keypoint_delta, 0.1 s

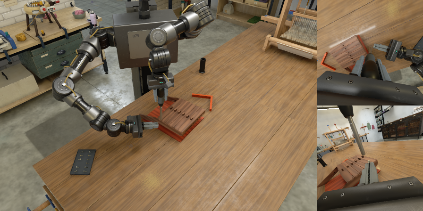R -38 876 841, 98 11 17, 16 6 -98, 2. L -9 710 855, -1 100 1, -99 0 -17, 35. Base. Camera 1008, -2 66 75, 100 3 0

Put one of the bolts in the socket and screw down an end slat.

R517506503501494496500492505 L500499500510500502490500499 B500500500
